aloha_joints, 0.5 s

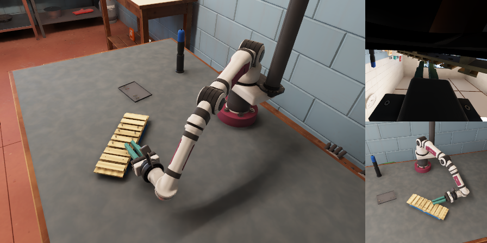R joints -26 91 42 -110 124 -86, 484 -12 46, 4 -98 -17, 100 4 1, 12. Camera 667 580 685, -42 -63 -66, -85 53 4
[-0.447, 1.583, 0.735, -1.916, 2.162, -1.495, 0.15]

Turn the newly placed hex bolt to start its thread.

[-0.355, 1.168, 1.182, -1.346, 1.562, -1.225, 0.22]
